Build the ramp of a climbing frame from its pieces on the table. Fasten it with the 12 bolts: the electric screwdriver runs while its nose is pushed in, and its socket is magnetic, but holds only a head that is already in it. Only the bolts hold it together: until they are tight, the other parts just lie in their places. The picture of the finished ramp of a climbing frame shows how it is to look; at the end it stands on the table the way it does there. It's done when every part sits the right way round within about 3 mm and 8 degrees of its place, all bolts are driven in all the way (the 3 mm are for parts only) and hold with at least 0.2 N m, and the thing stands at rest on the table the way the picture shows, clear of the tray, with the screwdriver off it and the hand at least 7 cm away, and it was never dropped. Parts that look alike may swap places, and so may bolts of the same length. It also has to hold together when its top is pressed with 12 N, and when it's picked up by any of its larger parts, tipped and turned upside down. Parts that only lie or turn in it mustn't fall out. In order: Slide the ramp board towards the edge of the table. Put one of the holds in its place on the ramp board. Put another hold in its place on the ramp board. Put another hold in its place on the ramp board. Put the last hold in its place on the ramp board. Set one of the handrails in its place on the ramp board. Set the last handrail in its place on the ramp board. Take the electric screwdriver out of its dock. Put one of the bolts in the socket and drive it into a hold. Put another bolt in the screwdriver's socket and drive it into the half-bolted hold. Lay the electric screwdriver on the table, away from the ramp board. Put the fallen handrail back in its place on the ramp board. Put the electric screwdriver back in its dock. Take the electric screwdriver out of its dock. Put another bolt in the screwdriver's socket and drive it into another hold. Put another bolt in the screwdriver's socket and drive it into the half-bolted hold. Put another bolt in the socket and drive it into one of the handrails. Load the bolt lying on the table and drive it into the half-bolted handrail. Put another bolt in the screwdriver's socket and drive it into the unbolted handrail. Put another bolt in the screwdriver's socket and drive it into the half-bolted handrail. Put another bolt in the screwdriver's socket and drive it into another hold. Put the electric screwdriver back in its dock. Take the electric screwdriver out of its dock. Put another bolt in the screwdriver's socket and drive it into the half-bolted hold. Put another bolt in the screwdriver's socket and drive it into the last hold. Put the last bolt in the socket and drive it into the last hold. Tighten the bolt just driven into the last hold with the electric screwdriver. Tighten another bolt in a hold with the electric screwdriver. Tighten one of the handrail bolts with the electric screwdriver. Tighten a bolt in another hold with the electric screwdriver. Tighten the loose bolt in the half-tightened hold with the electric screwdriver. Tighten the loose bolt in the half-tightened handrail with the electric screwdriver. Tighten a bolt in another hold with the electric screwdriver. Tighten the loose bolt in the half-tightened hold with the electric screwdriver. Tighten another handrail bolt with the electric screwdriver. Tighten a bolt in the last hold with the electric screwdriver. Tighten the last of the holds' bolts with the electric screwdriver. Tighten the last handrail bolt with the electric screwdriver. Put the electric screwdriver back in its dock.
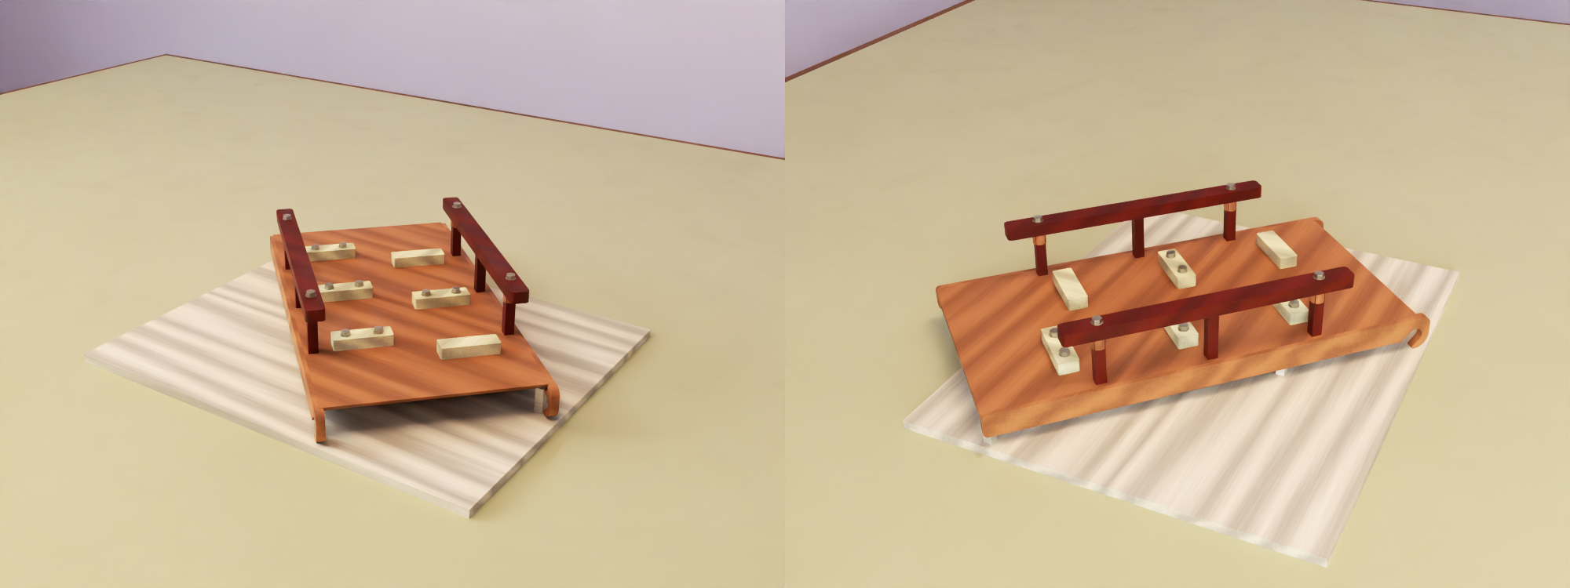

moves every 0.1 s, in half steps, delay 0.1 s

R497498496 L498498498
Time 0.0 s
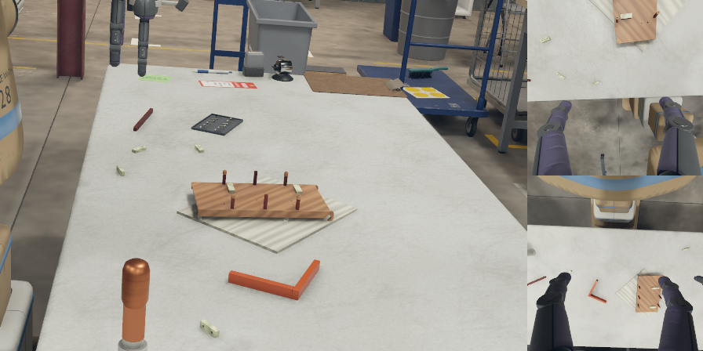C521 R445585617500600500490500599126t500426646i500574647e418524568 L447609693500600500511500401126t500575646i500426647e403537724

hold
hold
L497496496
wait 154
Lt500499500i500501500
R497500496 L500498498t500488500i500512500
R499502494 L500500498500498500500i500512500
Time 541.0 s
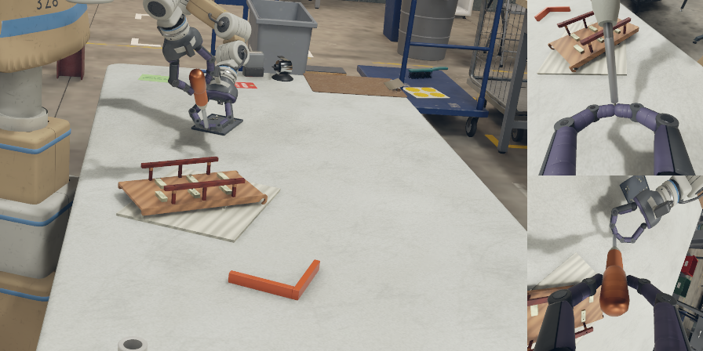C521 R475628725534585541575449542029t500476645i500522645e425562650 L480665755481564426403500525000t500506630i500494630e453598839

Lt500508500i500493500
L495498497
hold
hold
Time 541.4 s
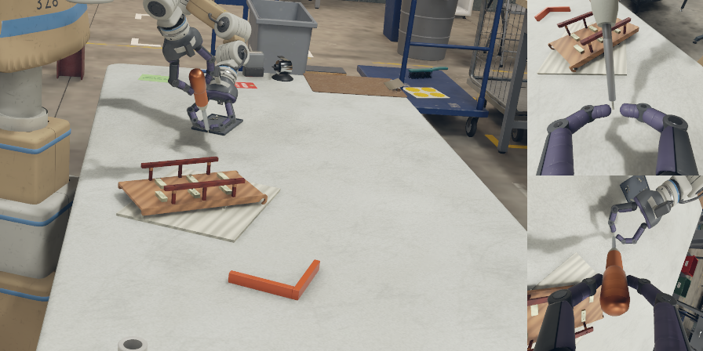C521 R475628725534585541575449543029t500476645i500522645e425562650 L480665755481564426403500525010t500514630i500487630e453598839

hold
L498496500
hold
hold
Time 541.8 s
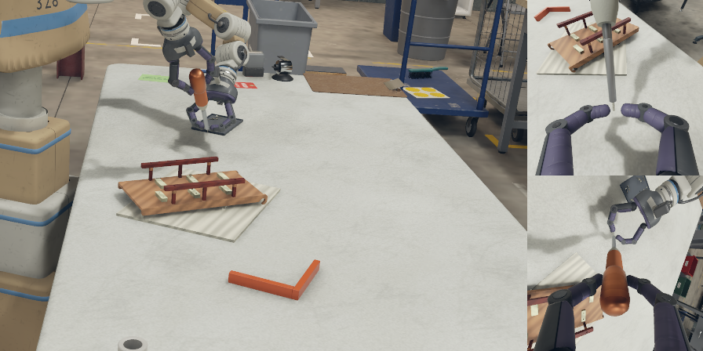C521 R475628725534585541575449543029t500476645i500522645e425562650 L480665754481564426403500525013t500516630i500486630e453598839

hold
hold
hold
hold
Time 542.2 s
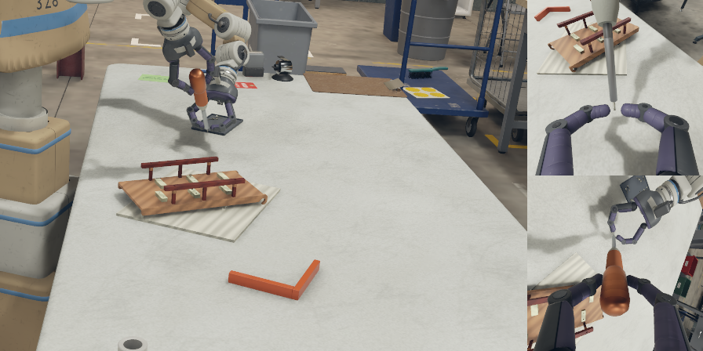C521 R475628725534585541575449543029t500476645i500522645e425562650 L480665755481564426403500525013t500516630i500486630e453598839

hold
hold
hold
hold
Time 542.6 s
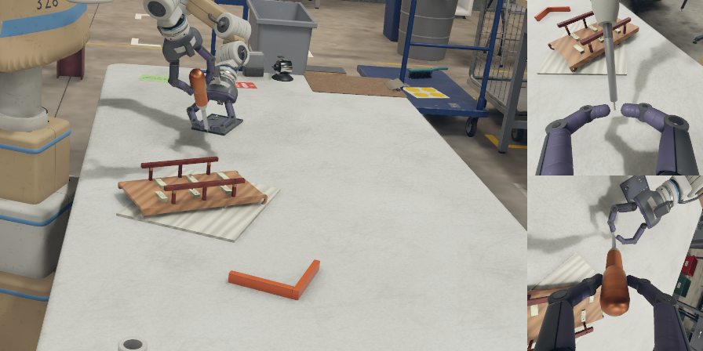C521 R475628725534585541575449543029t500476645i500522645e425562650 L480665755481564426403500525013t500516630i500486630e453598839

Rt500523491
hold
hold
hold
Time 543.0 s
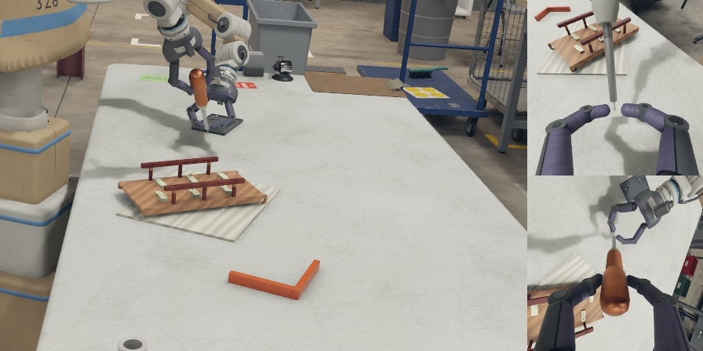C521 R475628725534585541575449543029t500476645i500521645e425562650 L480665755481564426403500525013t500516630i500486630e453598839

hold
hold
hold
hold
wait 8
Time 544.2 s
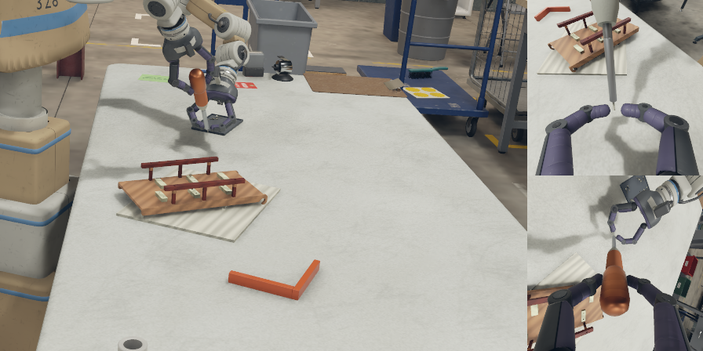C521 R475628725534585541575449543029t500476645i500521645e425562650 L480665755481564426403500525013t500516630i500486630e453598839

hold
hold
hold
hold
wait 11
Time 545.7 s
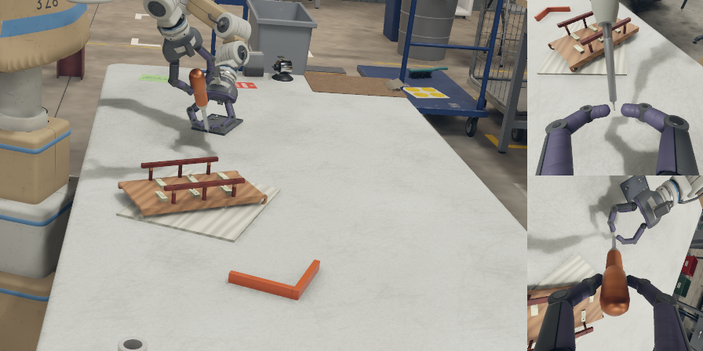C521 R475628725534585541575449543029t500476645i500521645e425562650 L480665755481564426403500525013t500516630i500486630e453598839

hold
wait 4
L496494501
R497494496 L497490505
R497492494 L500486510
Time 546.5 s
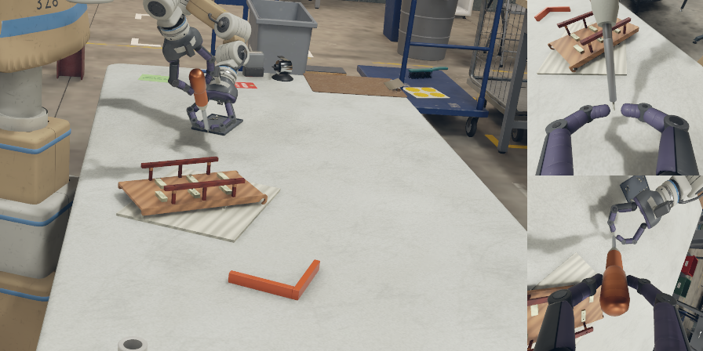C521 R475628725534585541575449543029t500476645i500521645e425562650 L480665755481564426403500525013t500516630i500486630e453598839

R494486489 L503480516
R492472479498498498500 L504476524
R492460467493496495500 L503476524502502500500t500498500i500501500
R492456457486490492500 L499484515501504496500t500496499i500504498
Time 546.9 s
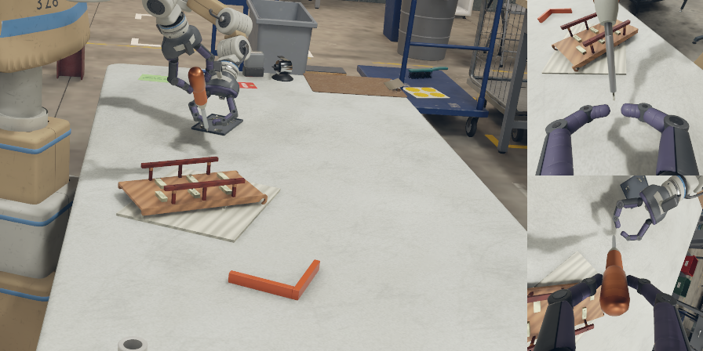C521 R474625723534585540575450543029t500476645i500521645e424560649 L481662758481564426403500524013t500516630i500486630e453596842

R495458450478486490500 L498492509500510490500t500493497i500509496
R499464453469480488500 L497498515499522476500t500492496i500512494
R502470457465476486500 L497500525500536459500t500501501i500498502e505474505
R502474459465472486500 L496502533499550443500t500504503
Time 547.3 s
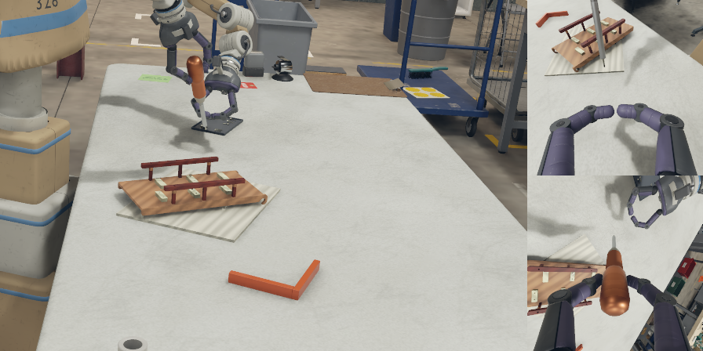C521 R474618714537588531567452557029t500476645i500521645e422552647 L481660761481566427406508532000t500509627i500493627e453593844

R502474459465472488500 L497502539500560435500
R502480459466472490500 L495502540500564435500
R504482458466472492500e493462518 L496500542502568436500
R505486460468470494500e489456518 L493500540503570438500
